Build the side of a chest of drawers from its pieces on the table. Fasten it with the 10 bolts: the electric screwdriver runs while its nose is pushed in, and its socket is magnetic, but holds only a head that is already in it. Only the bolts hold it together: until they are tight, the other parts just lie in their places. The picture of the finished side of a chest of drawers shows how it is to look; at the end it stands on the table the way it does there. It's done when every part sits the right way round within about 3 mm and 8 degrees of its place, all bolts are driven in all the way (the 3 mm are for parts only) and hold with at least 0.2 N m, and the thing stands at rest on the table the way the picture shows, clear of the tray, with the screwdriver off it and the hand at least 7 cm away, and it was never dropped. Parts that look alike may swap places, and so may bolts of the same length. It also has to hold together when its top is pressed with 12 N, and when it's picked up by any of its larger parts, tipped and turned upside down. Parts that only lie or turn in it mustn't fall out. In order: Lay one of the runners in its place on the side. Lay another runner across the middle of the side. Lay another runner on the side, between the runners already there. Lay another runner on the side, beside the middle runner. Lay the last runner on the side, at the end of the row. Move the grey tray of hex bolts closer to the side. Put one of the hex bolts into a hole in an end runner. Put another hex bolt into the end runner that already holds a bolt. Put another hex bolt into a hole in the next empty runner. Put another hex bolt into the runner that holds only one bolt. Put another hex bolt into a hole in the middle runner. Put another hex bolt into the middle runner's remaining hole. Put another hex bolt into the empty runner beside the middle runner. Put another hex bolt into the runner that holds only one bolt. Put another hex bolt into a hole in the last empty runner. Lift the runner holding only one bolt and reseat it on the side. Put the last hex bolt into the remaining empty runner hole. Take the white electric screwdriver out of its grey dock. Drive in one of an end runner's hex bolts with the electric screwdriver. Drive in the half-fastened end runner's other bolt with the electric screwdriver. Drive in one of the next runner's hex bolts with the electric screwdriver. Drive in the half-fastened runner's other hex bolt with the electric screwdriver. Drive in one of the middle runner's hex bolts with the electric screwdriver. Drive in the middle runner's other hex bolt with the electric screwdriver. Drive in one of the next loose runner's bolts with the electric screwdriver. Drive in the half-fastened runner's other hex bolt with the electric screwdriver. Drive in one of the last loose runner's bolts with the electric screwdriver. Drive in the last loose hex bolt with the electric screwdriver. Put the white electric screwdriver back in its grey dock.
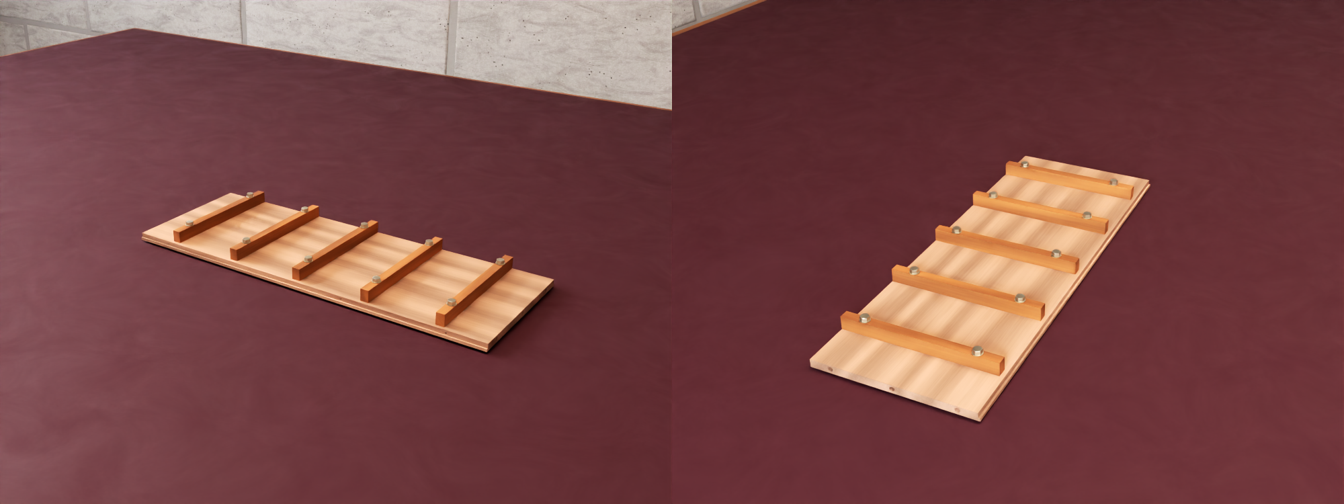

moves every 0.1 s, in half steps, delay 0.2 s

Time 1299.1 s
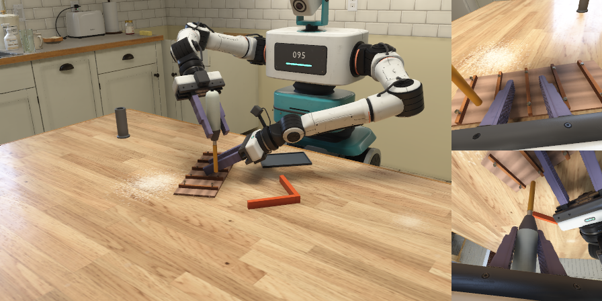C521 R492591519533571437589500546035e474544637 L482625548414547520522500597048e613574532

R491510470
R492510482
R496506490
R498504496
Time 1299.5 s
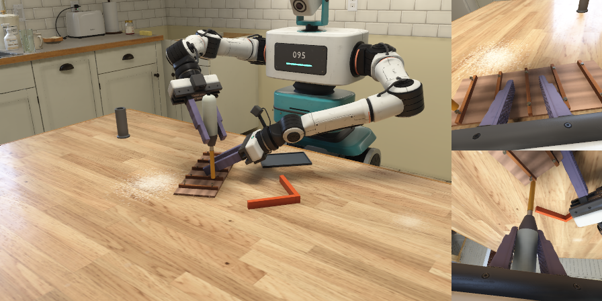C521 R490592511533571437589500546035e483549627 L482625548414547520522500597048e613574532

hold
hold
R498502500
hold
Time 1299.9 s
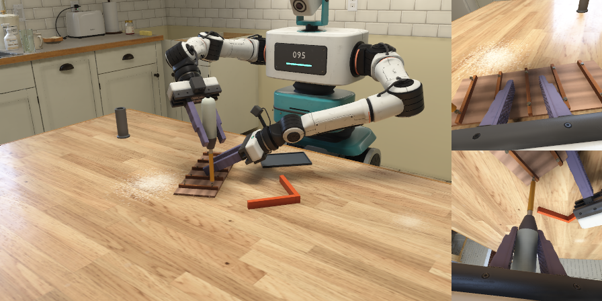C521 R490593509532570437589500546035e484550626 L482625548414547520522500597048e613574532

hold
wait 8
R498504498
R498506498
R500508500
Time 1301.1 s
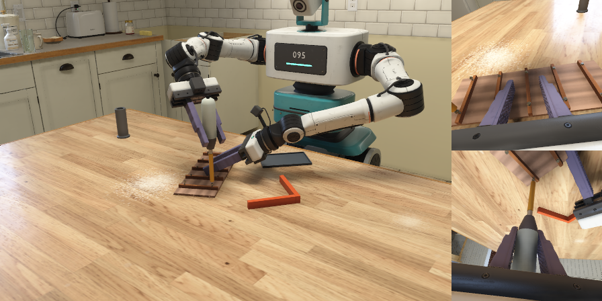C521 R490593510532570437589500546035e484550626 L482625548414547520522500597048e613574532

R498506500
R498506500
R500504500
R498504502
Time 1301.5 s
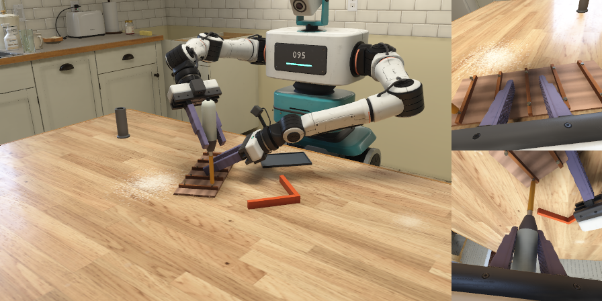C521 R490594509532570437589500546035e484551626 L482625548414547520522500597048e613574532

hold
R498506504
hold
hold
